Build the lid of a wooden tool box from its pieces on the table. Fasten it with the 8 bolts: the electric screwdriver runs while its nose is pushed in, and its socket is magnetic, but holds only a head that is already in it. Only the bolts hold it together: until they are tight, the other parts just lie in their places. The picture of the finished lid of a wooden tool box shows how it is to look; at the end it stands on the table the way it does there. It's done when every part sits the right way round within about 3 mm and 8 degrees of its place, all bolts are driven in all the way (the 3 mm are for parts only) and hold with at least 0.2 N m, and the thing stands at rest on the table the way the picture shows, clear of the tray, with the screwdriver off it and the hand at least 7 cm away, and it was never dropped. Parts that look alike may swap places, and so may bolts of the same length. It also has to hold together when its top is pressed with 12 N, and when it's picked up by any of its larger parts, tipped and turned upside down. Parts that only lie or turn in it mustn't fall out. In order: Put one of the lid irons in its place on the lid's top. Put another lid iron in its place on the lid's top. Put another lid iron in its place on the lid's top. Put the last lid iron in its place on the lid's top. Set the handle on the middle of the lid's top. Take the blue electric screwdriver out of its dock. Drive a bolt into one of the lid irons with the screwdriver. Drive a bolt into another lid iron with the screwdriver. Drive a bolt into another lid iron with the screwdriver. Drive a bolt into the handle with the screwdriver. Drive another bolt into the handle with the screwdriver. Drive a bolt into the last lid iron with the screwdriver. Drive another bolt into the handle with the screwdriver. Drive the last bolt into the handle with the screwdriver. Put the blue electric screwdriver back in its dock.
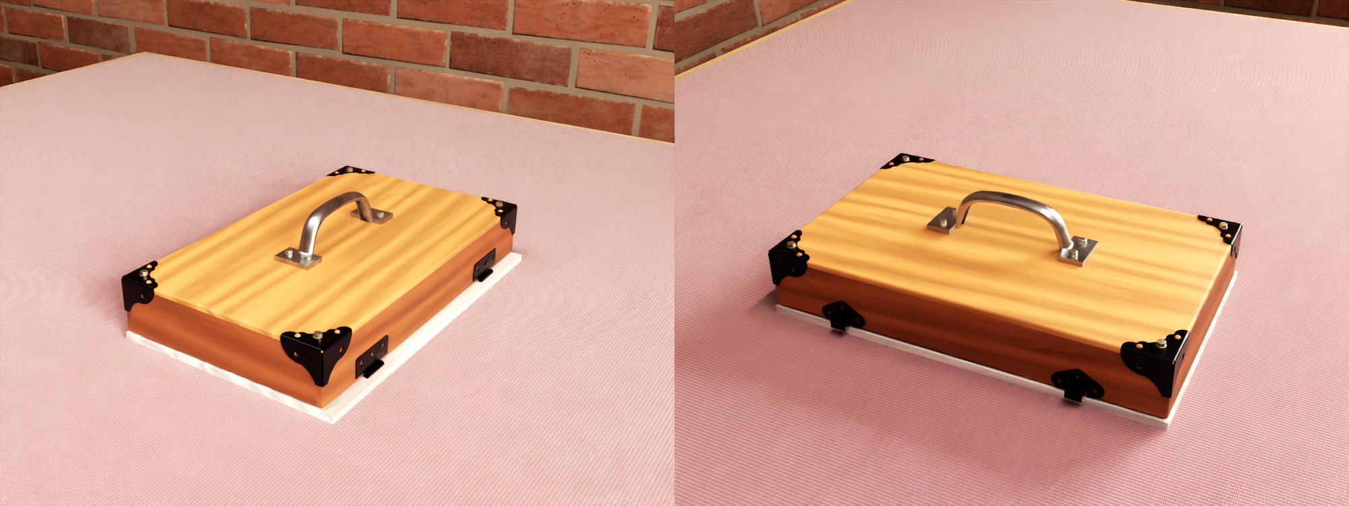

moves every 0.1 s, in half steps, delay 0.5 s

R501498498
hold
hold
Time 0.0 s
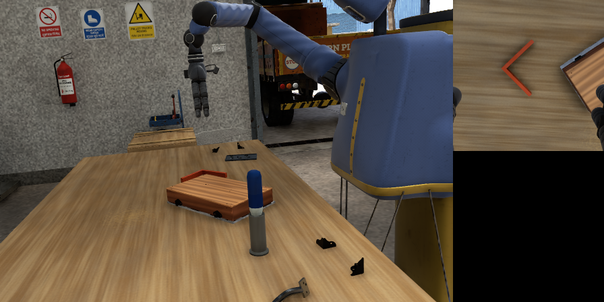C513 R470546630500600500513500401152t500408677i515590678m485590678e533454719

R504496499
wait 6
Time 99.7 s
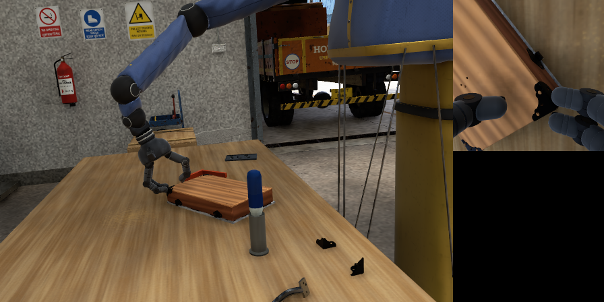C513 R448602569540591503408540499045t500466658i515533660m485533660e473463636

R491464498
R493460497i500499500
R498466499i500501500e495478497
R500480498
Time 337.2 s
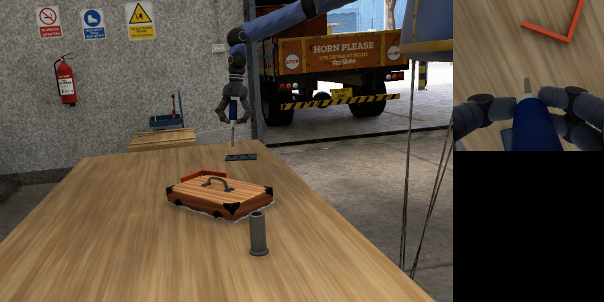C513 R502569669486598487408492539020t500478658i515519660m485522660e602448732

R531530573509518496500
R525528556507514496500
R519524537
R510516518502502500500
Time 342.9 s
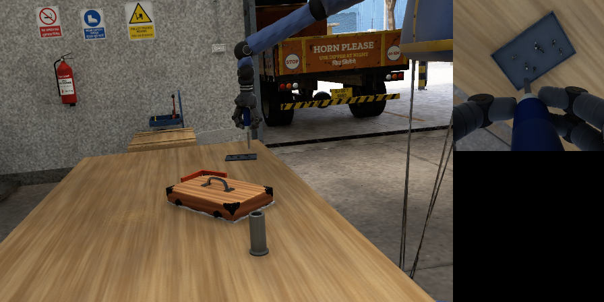C513 R518583711497600504427495568020t500478657i515519660m485522660e614450738

R473508480
R477506483
R485504487
R494504493
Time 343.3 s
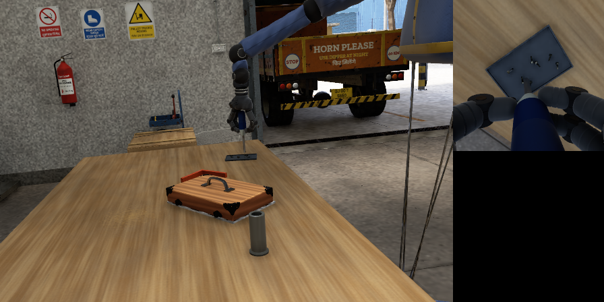C513 R511586707497600504427495568020t500478657i515519660m485522660e607452734

R499502496
R501500498
hold
R498496492
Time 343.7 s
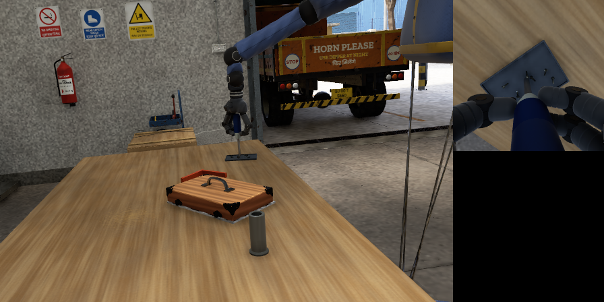C513 R506589704497600504427495568020t500478657i515519660m485522660e601454730

R495496489
R492498485
R492496485m500485494
Rt500515492
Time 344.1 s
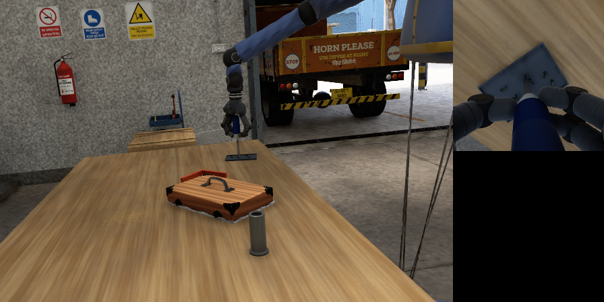C513 R505590704497600504427495568020t500478657i515519659m485522660e600455729

R501492498
R506486501
R509482504m500485493
R514482507
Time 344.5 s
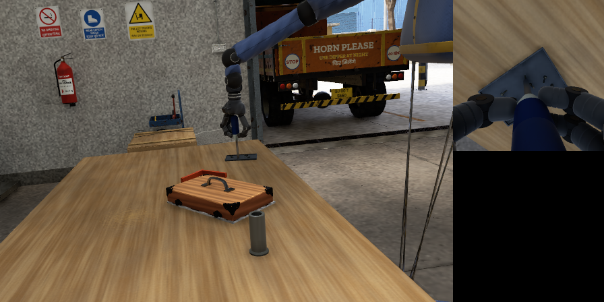C513 R503590701497600504427495568020t500478657i515519660m485522659e599455729

R516486509
hold
hold
hold
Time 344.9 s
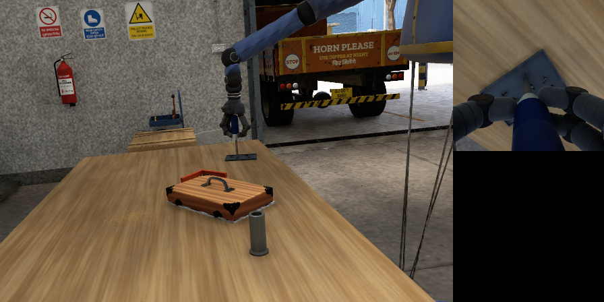C513 R504589701497600504427495568020t500478657i515519660m485522660e598455728

hold
hold
hold
hold
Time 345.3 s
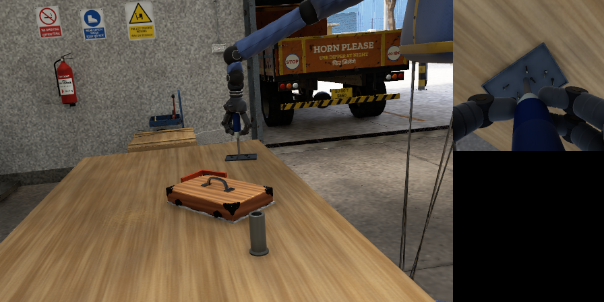C513 R506588703497600504427495568020t500478657i515519660m485522660e601454730

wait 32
Rm500484492
hold
hold
hold
hold
hold
R495496497
R487496495e478502487
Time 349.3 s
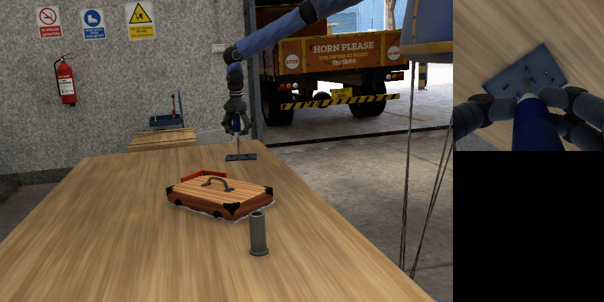C513 R506588703497600504427495568020t500478657i515519659m485522660e601454730

R478498493
R473500490
R482504492
R495506497
R506504499
R510500498
R512496497
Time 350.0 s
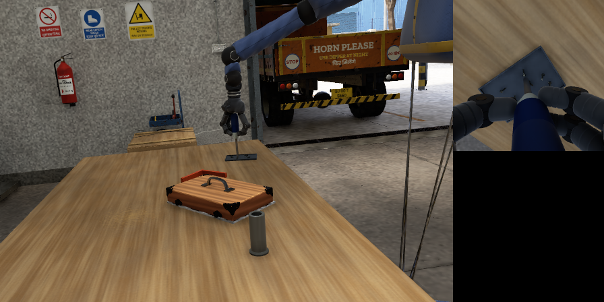C513 R503588703497600504427495568020t500478657i515519659m485522660e598454728

R511494495
R507492496
R505488497
R508482500
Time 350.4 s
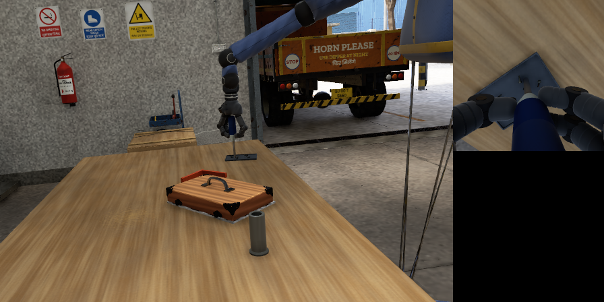C513 R501591702497600504427495568020t500478657i515519659m485522660e596456727

R513480503
R517484504
R521486501
R514490499
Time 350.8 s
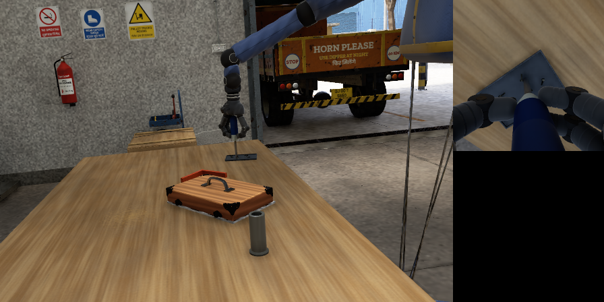C513 R502591702497600504427495568020t500478657i515519659m485522660e598456728

hold
hold
hold
hold
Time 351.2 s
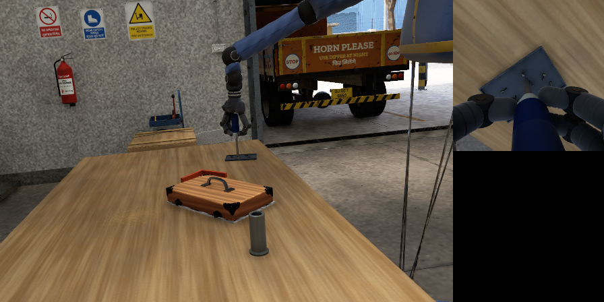C513 R504588703497600504427495568020t500478657i515519659m485522660e600454730

hold
hold
R503494497
hold
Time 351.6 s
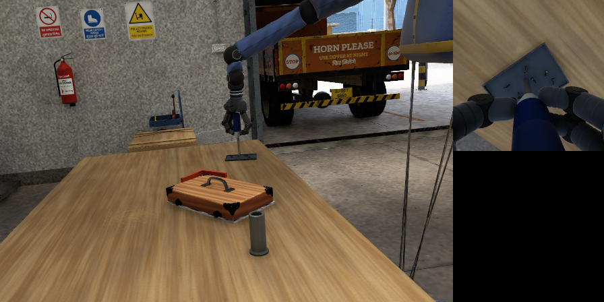C513 R506587703497600504427495568020t500478657i515519659m485522660e601454730

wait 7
Rt500514493
hold
hold
hold
hold
hold
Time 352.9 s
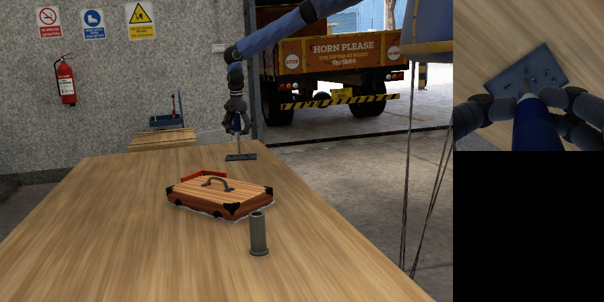C513 R506588703497600504427495568020t500478657i515519659m485522660e601454730

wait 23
R499496494
R493500489e483502490
R491502486
R491502488
R496502491
R499502496
R501500498
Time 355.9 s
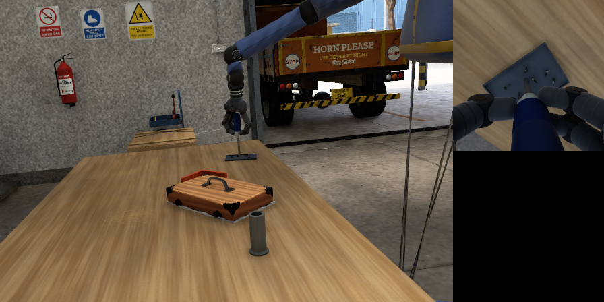C513 R506588702497600504427495568020t500478657i515519659m485522660e601454730

R501498498
R495496495
R487496495
R482496494
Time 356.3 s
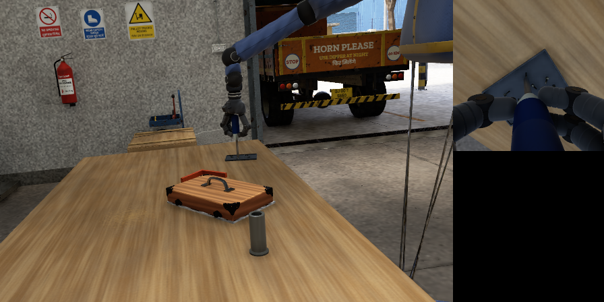C513 R504589700497600504427495568020t500478657i515519659m485522660e598455729

R480494494m500484492
R478494493
R478494493
R478494495
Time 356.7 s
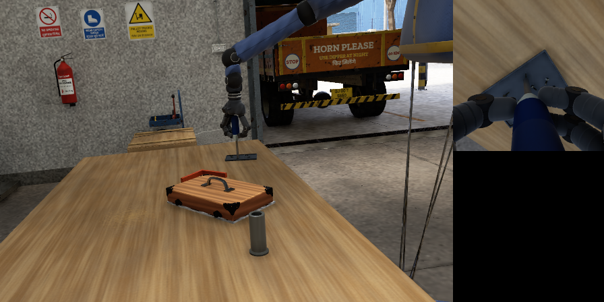C513 R503590700497600504427495568020t500478657i515519659m485522660e598455728

R478494493
R480494492
R480494494
R487494495
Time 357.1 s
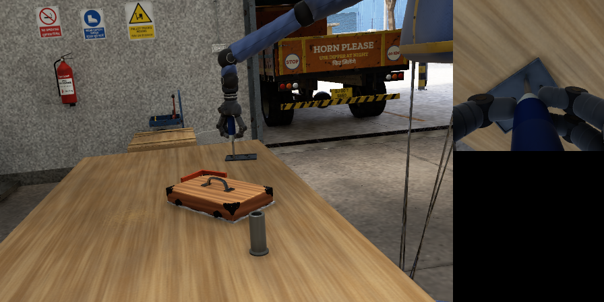C513 R499590699497600504427495568020t500478657i515519659m485522660e594456725

R493494496e485500489
R502490500
R505484503
R510480506
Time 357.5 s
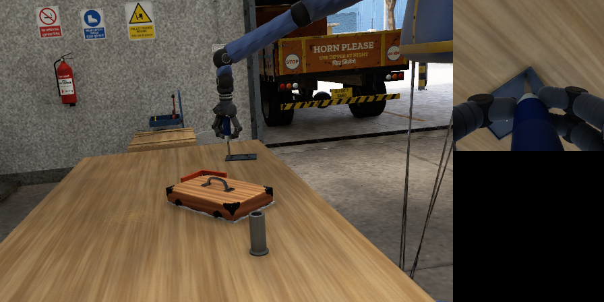C513 R494590698497600504427495568020t500478657i515519659m485522660e590457722

R512482507
R512486507
hold
hold
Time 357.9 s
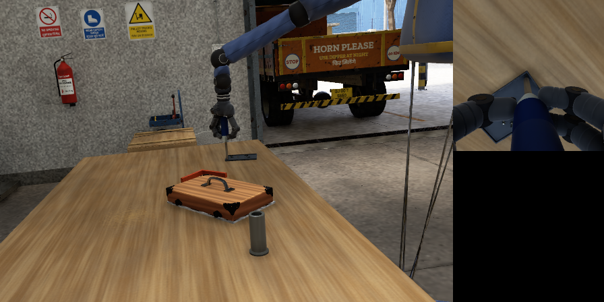C513 R492590698497600504427495568020t500478657i515519659m485522660e588456721

hold
hold
hold
hold
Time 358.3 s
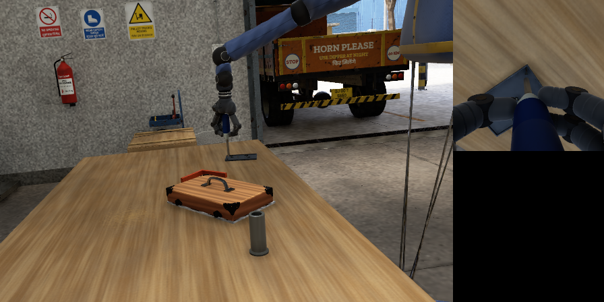C513 R493587700497600504427495568020t500478657i515519659m485522660e591455723

hold
hold
hold
hold
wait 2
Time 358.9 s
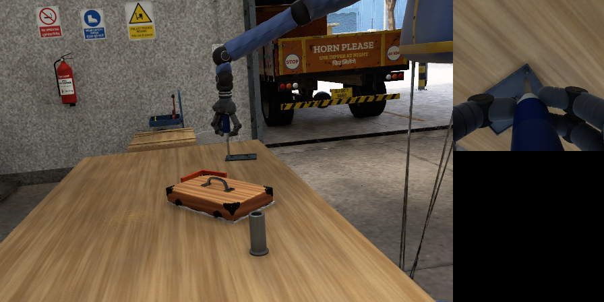C513 R494587700497600504427495568020t500478657i515519659m485522660e591455723

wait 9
R504494499500500502500
R507496504497500505500
R512496509490498511500
R518496514481496517500
R526498523476496522500
R531504528470494530500
R531506528467492534500e613514552
R532508530467492534500
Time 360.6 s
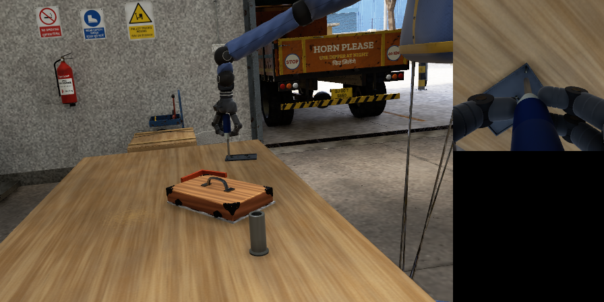C513 R494588701495600502427494568020t500478657i515519659m485522660e593455725

R530510530467494534500
R529516528467494536500
R529518528465494537500i500490496
R527520527467494536500
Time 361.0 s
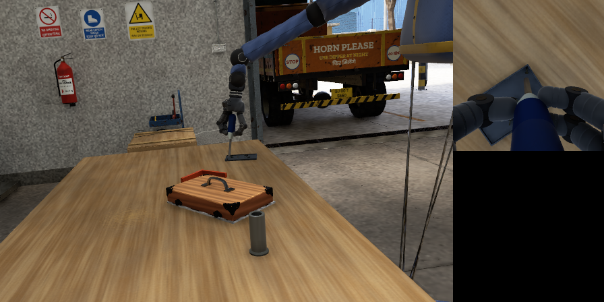C513 R499589706478596484425494566020t500478657i515519659m485522660e611457735

R525524527469494536500
R521526520471494535500
R520526514474496531500
R515524511481498523500
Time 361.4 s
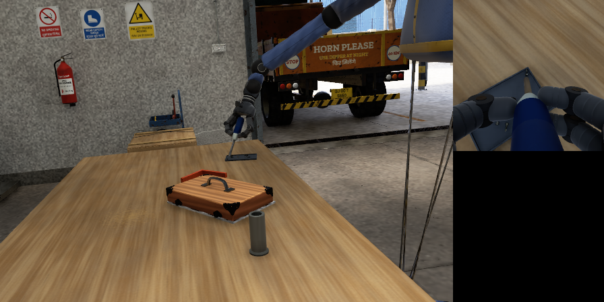C513 R504592711458582461424491564020t500478658i515519659m485522660e632460743

R510516506489500515500
R506510501494500508500
R505504497
hold
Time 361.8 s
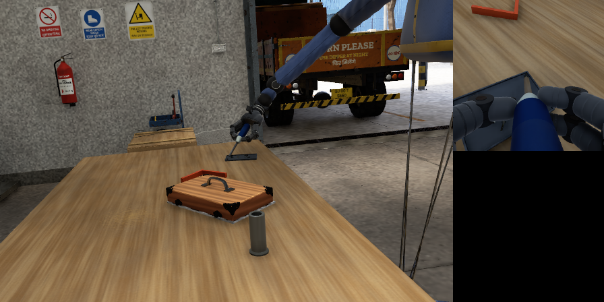C513 R507598716443559443424487563020t500478657i515519659m485522660e642470743

hold
hold
hold
hold
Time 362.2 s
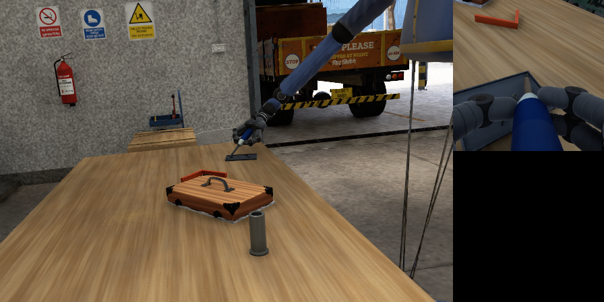C513 R509602717439549438424486564020t500478657i515518659m485522660e643478740

hold
hold
R501494498502500500500
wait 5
R500496498
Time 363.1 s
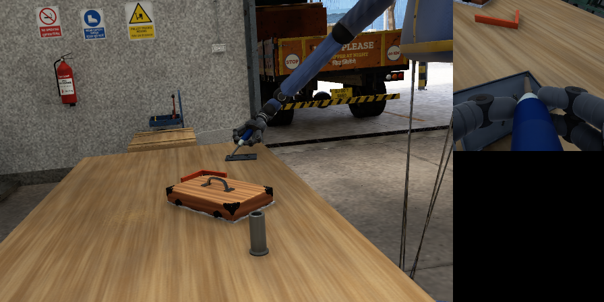C513 R509602717438549438424485564020t500478657i515518659m485522660e644479740

R499496496
R497498495
R496498493e482508494
R494498493
R494498493
R496498493
R499496494
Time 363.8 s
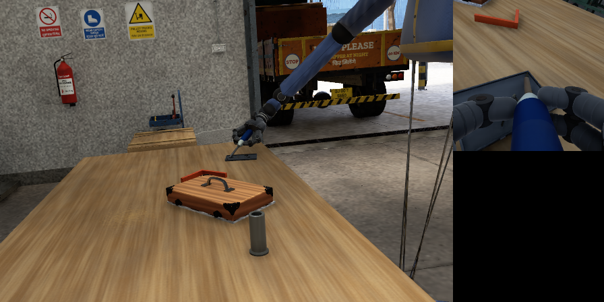C513 R509602717439549438424485564020t500478657i515518659m485522660e643479740

R499496494
hold
R499496496
R499496496
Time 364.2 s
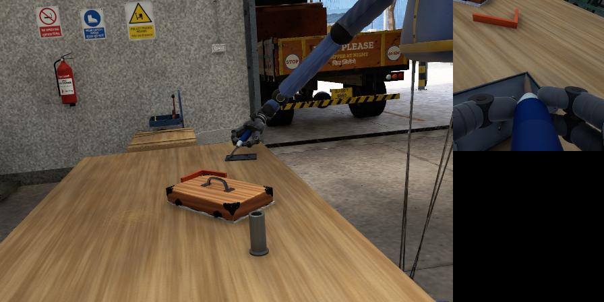C513 R507603716439549438424485564020t500478657i515518659m485522660e641479740

hold
R501494496m500484491
R501494496
hold
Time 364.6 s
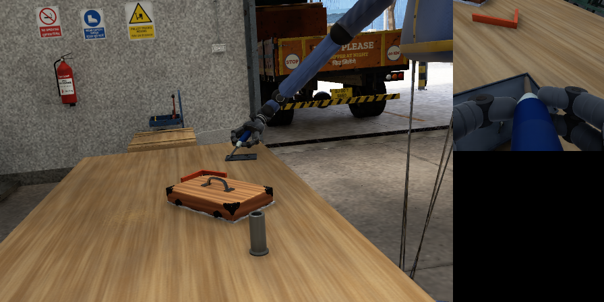C513 R506603715439549438424485564020t500478657i515518659m485522660e641480739

hold
hold
hold
hold
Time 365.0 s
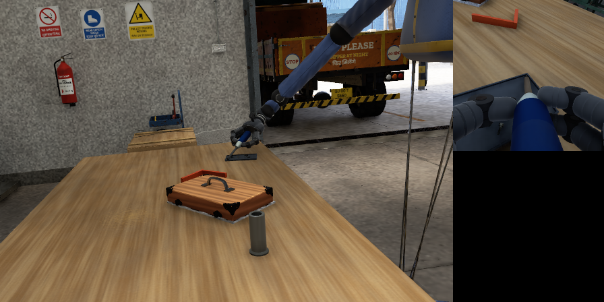C513 R506603715439549438424485564020t500478657i515518659m485522660e641480739

hold
hold
hold
hold
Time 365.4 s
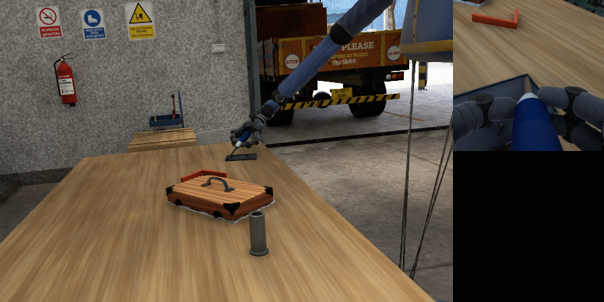C513 R506603715438549438424485564020t500478657i515518659m485522660e641480739

hold
hold
R501496496
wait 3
Ri500491496
hold
hold
